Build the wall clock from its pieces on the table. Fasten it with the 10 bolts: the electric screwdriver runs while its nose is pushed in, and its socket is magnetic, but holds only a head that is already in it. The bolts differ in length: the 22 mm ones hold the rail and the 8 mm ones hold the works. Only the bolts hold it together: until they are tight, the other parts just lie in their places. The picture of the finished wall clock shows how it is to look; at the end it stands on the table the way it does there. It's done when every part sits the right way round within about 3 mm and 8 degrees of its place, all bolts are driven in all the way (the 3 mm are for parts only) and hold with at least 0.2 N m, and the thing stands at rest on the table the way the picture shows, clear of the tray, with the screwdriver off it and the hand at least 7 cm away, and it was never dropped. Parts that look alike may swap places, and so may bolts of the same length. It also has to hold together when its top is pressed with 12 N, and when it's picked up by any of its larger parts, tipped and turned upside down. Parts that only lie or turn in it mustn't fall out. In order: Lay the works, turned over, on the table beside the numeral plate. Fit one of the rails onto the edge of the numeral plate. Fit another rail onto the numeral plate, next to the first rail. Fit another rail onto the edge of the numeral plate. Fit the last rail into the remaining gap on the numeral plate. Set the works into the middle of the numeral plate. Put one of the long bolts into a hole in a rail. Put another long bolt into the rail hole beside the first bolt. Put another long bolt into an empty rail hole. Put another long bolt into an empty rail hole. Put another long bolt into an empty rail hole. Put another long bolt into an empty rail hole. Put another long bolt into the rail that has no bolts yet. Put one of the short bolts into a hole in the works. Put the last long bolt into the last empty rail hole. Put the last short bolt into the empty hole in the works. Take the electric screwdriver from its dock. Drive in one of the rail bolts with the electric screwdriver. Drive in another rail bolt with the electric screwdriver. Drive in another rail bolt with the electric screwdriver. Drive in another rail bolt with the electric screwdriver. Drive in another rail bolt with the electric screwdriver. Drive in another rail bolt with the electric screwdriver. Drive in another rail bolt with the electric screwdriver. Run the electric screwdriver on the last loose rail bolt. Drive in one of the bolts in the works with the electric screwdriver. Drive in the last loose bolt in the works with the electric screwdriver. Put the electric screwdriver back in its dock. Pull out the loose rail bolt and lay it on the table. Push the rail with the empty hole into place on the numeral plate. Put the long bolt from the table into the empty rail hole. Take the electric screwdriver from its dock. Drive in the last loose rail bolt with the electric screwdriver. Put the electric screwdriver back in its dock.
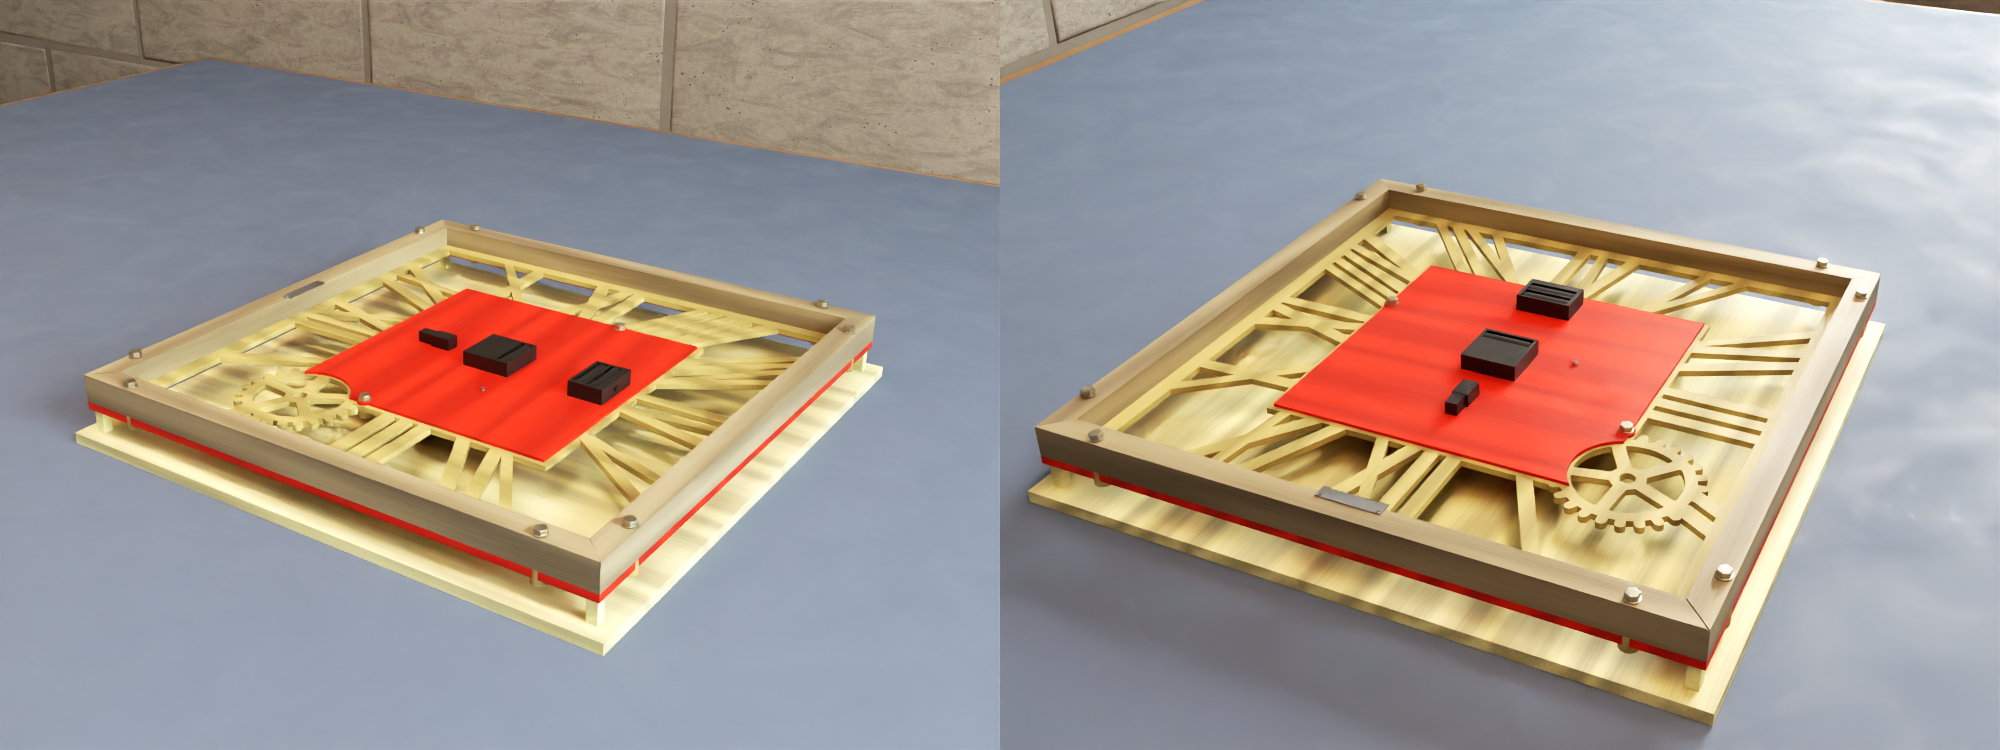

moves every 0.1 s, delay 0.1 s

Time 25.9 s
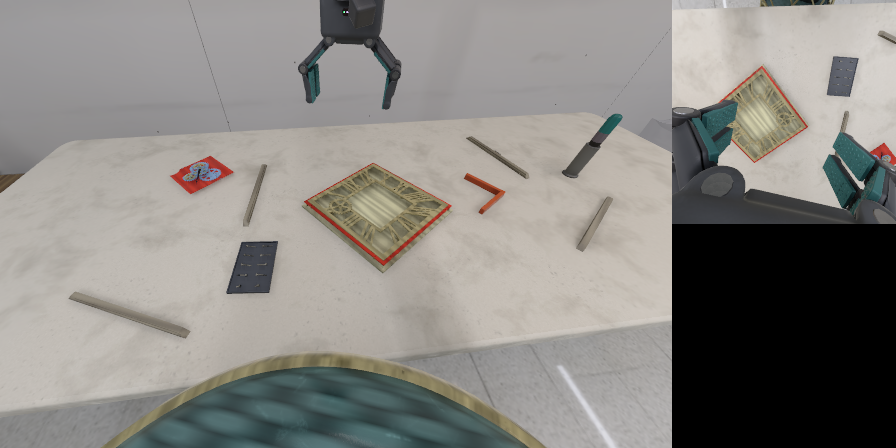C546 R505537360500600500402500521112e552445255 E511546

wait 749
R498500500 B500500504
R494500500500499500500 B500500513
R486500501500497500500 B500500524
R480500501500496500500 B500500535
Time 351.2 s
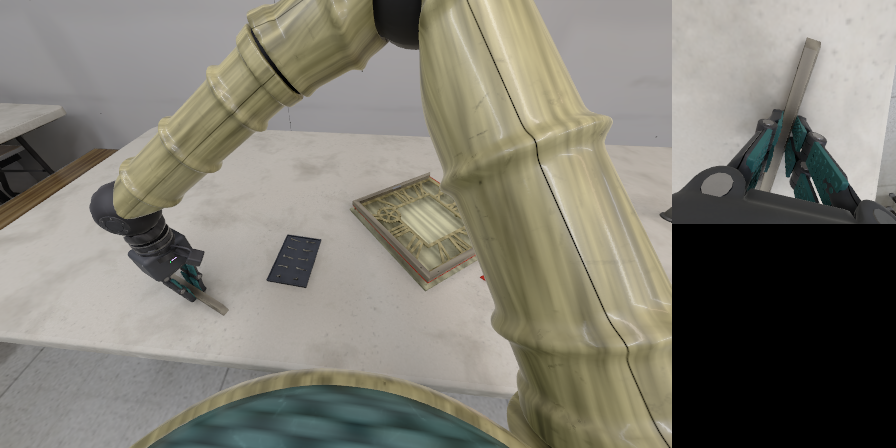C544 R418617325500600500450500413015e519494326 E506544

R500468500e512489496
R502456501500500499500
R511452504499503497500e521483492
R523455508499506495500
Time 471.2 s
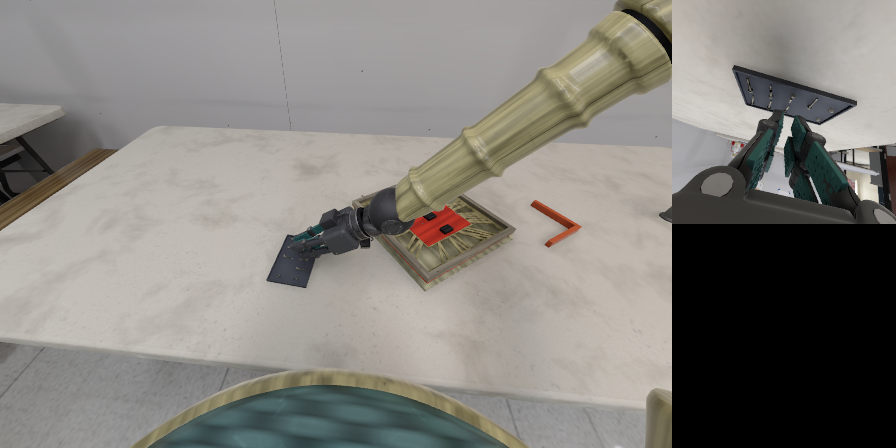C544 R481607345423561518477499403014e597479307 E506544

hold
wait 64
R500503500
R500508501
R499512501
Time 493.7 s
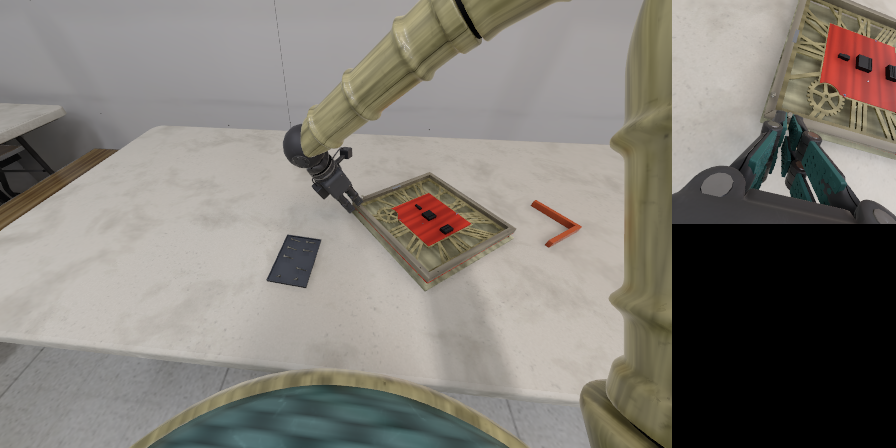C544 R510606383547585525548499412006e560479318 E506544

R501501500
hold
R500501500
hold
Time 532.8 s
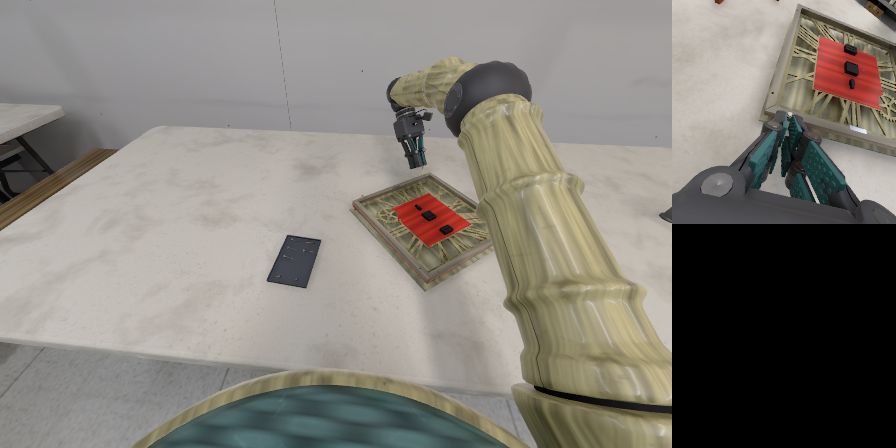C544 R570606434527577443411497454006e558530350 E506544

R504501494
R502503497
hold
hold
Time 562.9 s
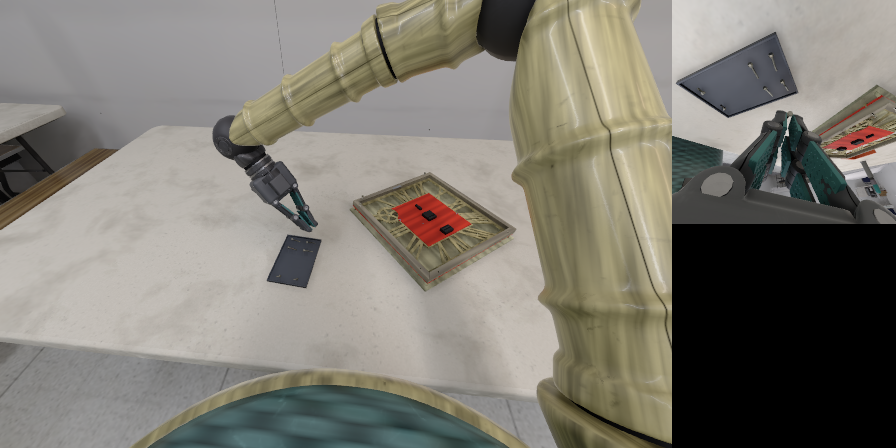C544 R483599358554580476573469560006e552497334 E506544

R514498509510516500500e515491493
R515499509510516501500
R517500510510516500500
R516498510509517500500
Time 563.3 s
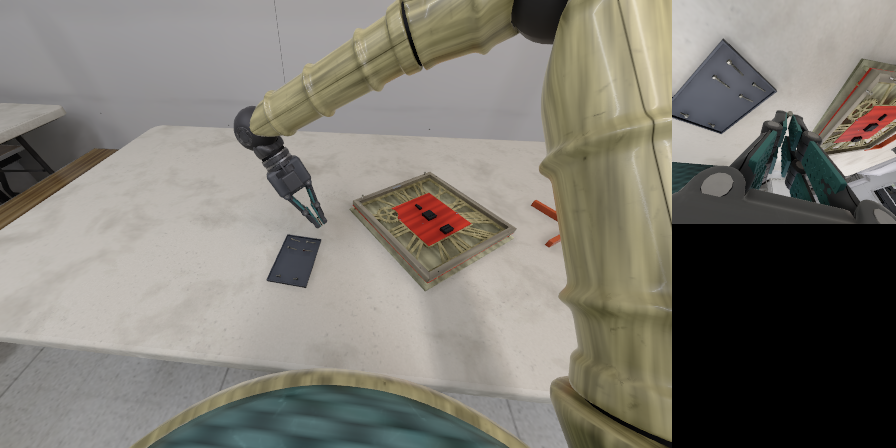C544 R490598362548584475585461535006e558493331 E506544

R515498510509517500500
R516499510509517500500
R516499510508517500500
R514499510508517500500
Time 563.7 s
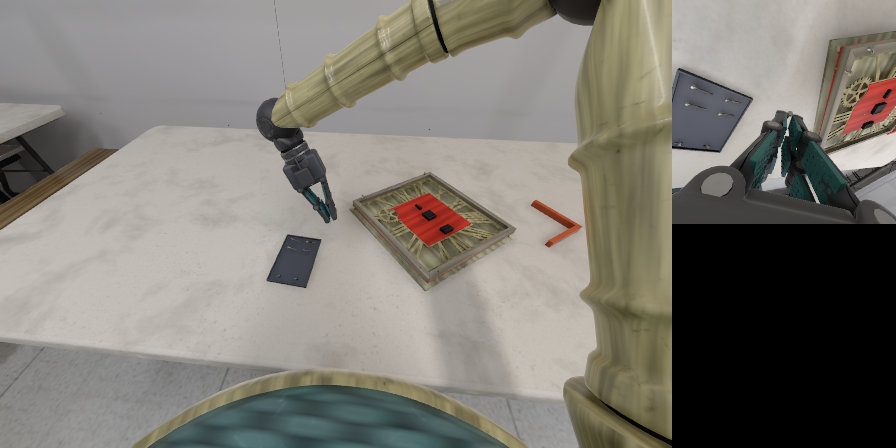C544 R497598366542587474591458507006e563489327 E506544

R515499510508517500500
R515498510508518500500
R516498510507518500500e515495494
R516499510507518500500
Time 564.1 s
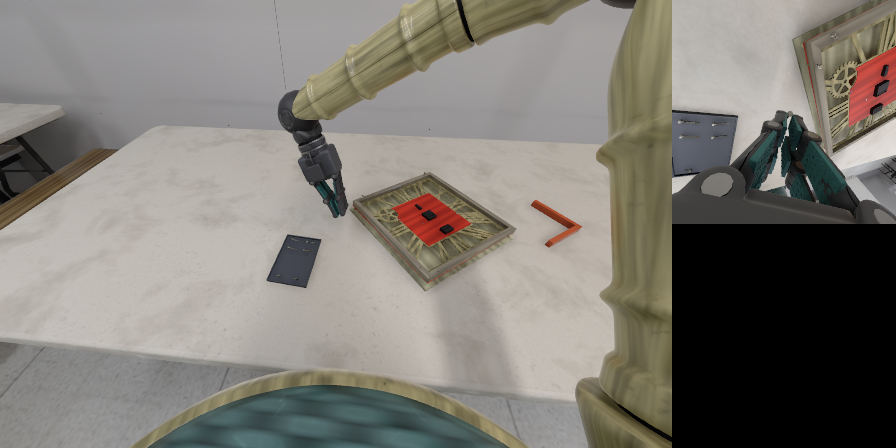C544 R503598370535590474588459478006e568486324 E506544

R516500510506518500500
R515499509506518500500
R514499510506518500500
R515499510506518500500
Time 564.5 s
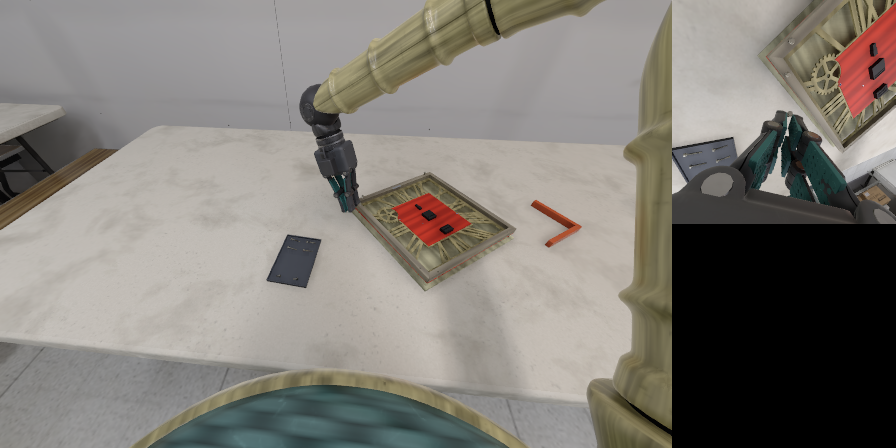C544 R511598375527593474577463448006e573484321 E506544

R515498510505518500500
R515498510505518499500
R515498510505519499500
R515499510504519500500
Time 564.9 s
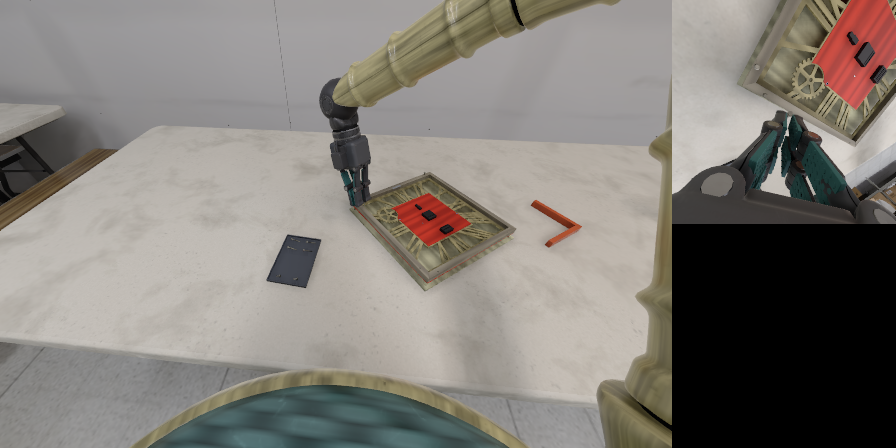C544 R517597379522594474561466428006e576482318 E506544

R516498511504519500500
R516498511503519499500
R515498510503519499500
R515499510503518500500
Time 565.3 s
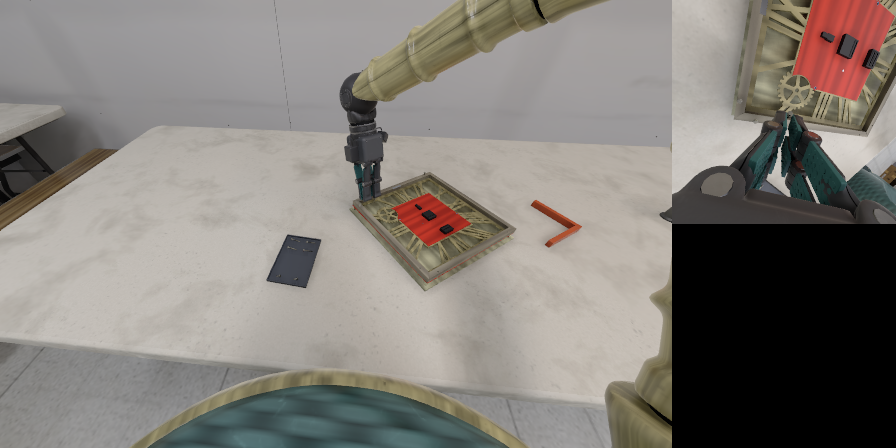C544 R524596383514595473538470413006e579481316 E506544

R516500510502518500500
R516500510502519499500e509501498
R516499510502519499500
R516499509501519500500
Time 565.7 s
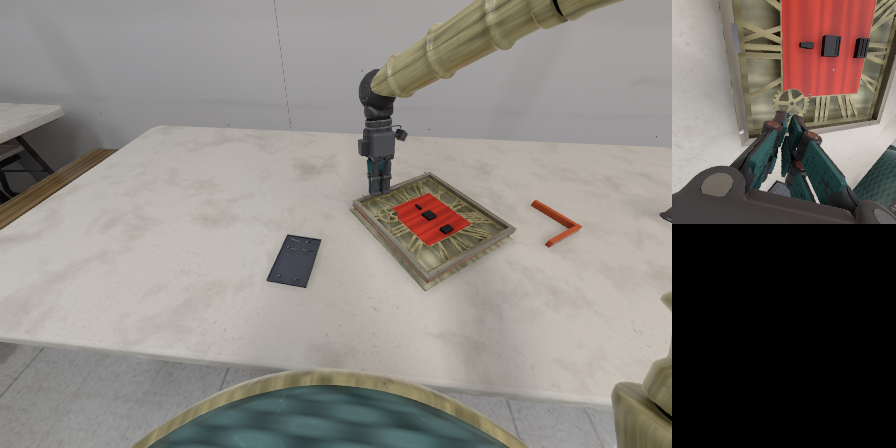C544 R531596387507596473511472405006e582480315 E506544

R516499509501519500500
R514499510501519499500
R513499511500519499500
R513499511500519499500
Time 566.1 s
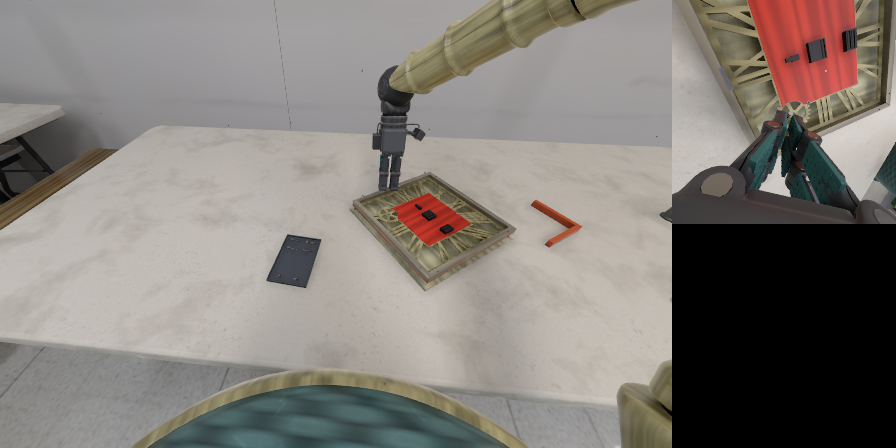C544 R537596392500596472483473405006e585481314 E506544

R515500510500519499500
R515498509499519499500
R515497510499519500500
R516498510499519500500
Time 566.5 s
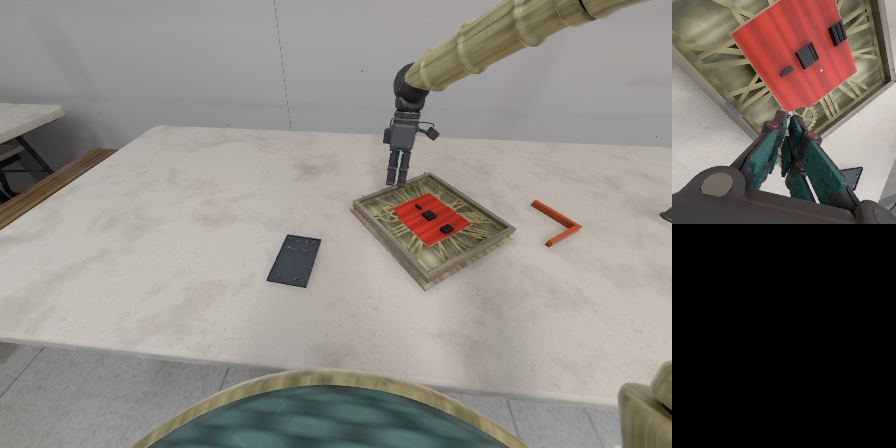C544 R544595396493596472457472414006e586481314 E506544

R516499509498519499500
R515498509498519499500
R513498510497519499500
R515499510497519499500
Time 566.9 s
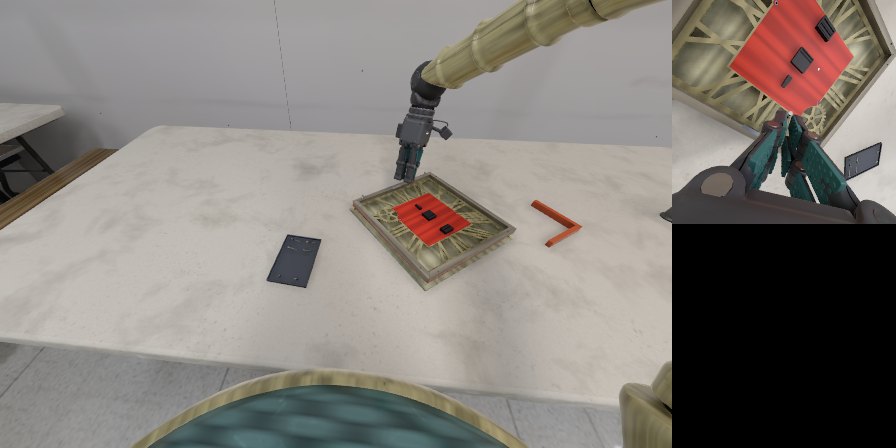C544 R551594400485595472434470431006e587482315 E506544

R515500510497519499500
R516500509497519499500
R516498510496519499500
R515498511495519500500
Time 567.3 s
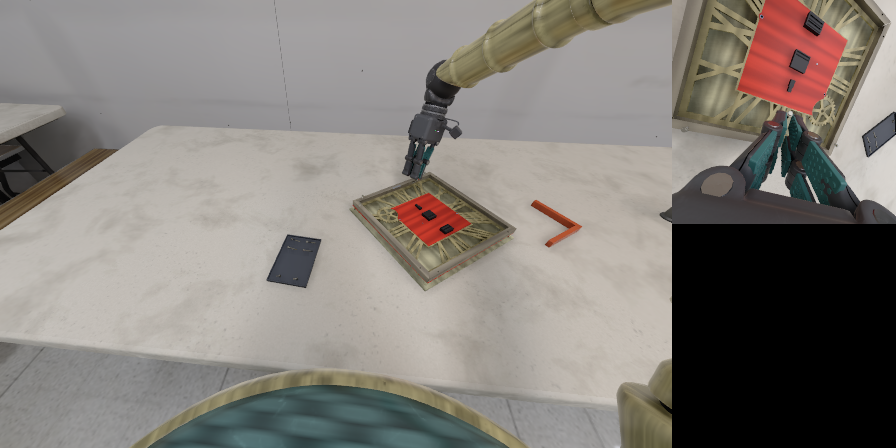C544 R558594404478594472417468455006e589483316 E506544

R514499512495518500500
R514500511495518499500
R514499510495518499500
R515498510495518499500
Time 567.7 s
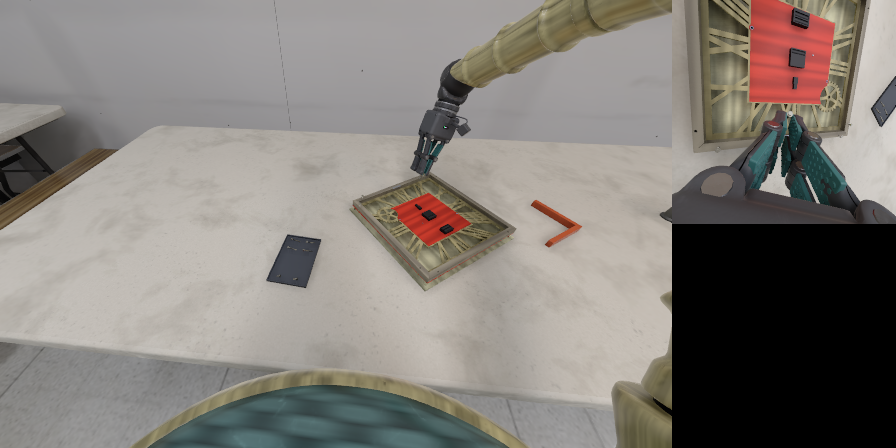C544 R564594409471592472408466482006e590487318 E506544

R516498510494518499500
R515498510494518499500
R514498510493518499500
R514498510493518499500
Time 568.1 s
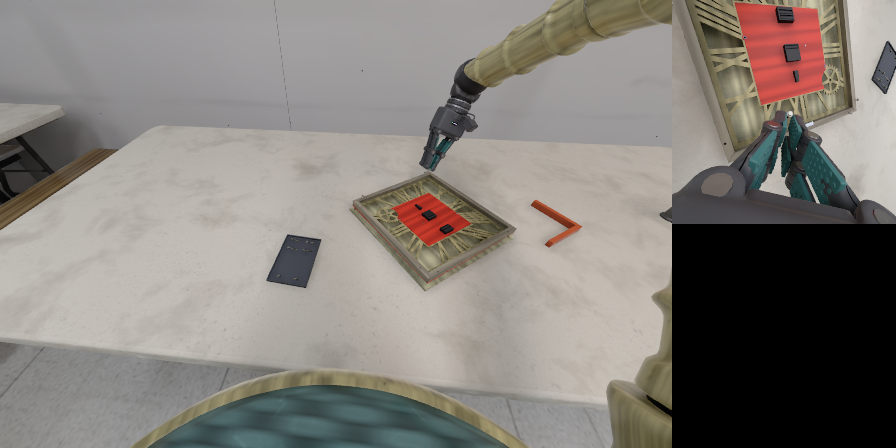C544 R571593414465589472406466511006e590490321 E506544

R514498511493518499500
R514499510493517499500
R513499510492517499500
R514498510492517499500
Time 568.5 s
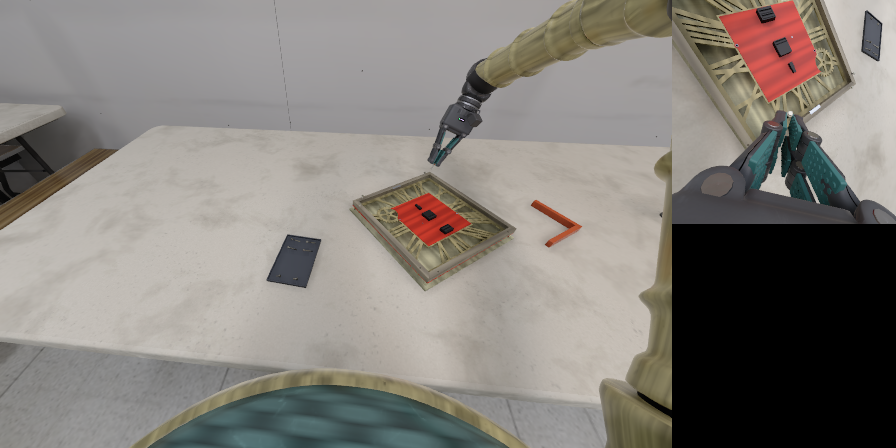C544 R577592418458587472413470539006e591494324 E506544

R515498510492517500500
R515499510491517500500
R514499510490517499500
R514499510490517499500
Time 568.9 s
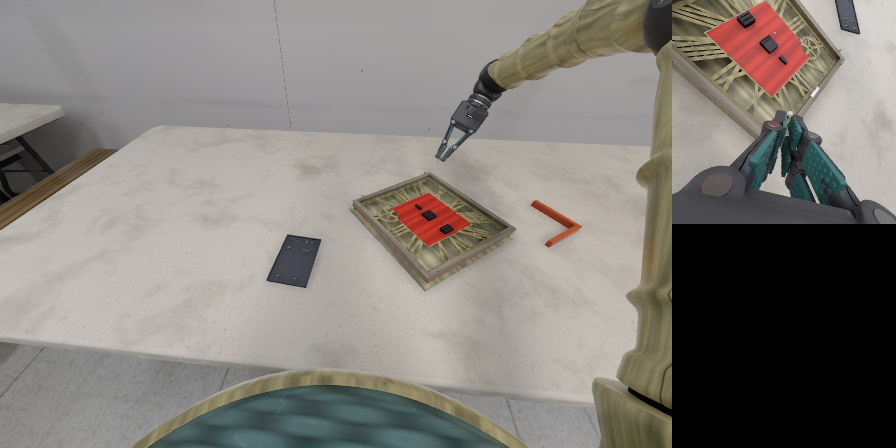C544 R584592422452583472426478563006e592500328 E506544

R514498510491516499500
R515498510490516499500
R515499510490516499500
R514503509491515500500
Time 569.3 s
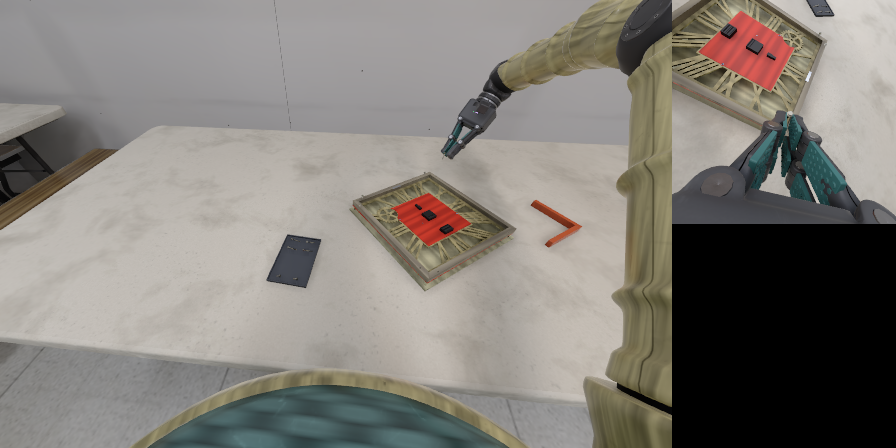C544 R590591427446580473443490582006e594506332 E506544

R513506507492512500500
R508508504495507500500
R502508501498503500500
R500505499
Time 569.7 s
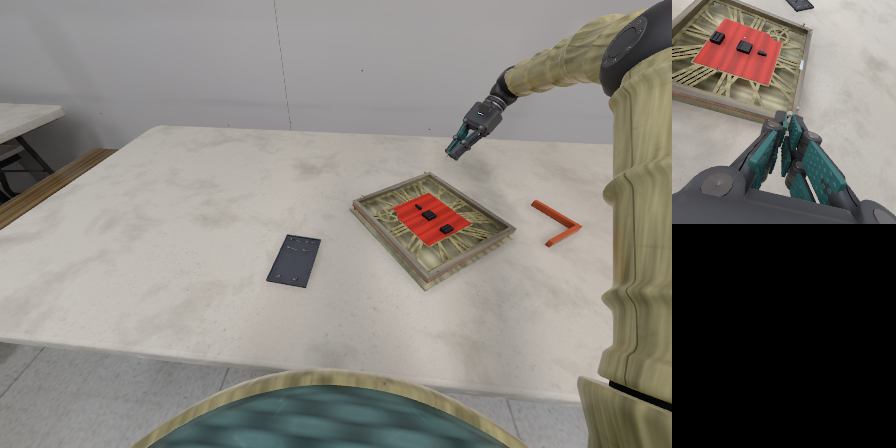C544 R594594429443577473454497589006e596512334 E506544

hold
hold
hold
hold
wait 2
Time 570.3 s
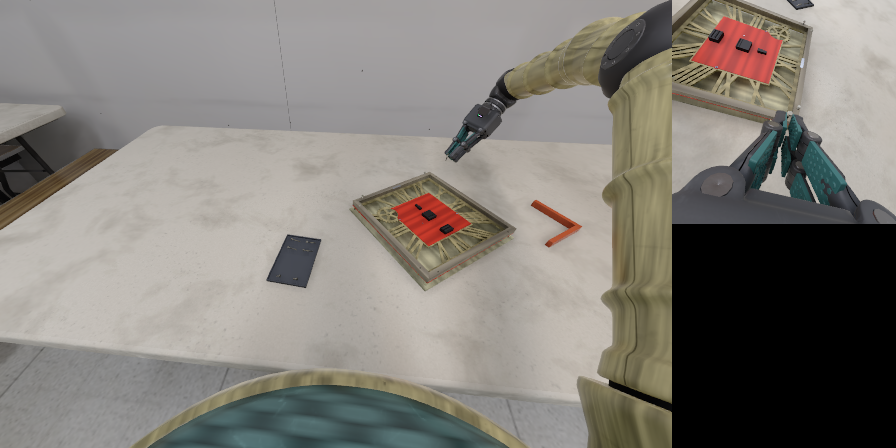C544 R594595429443577473454497589006e596512334 E506544

R499501499
R499511499
R500521500
R500526501
R500522501
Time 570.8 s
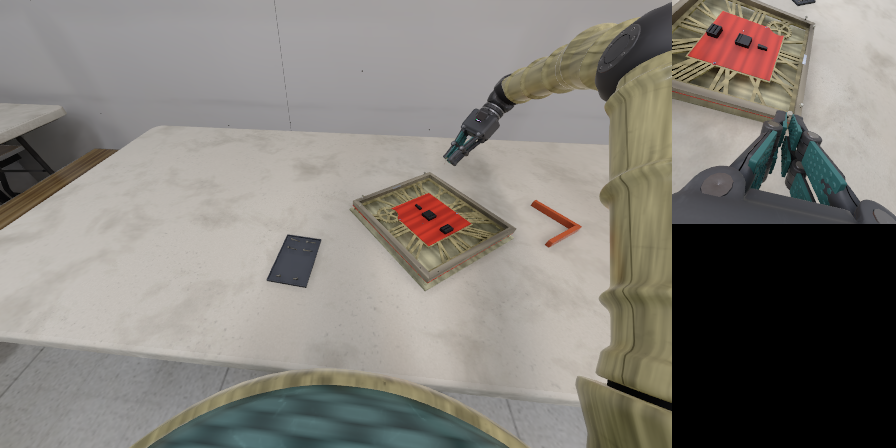C544 R594601429443577473454497589006e597515336 E506544

R500511500
hold
hold
hold
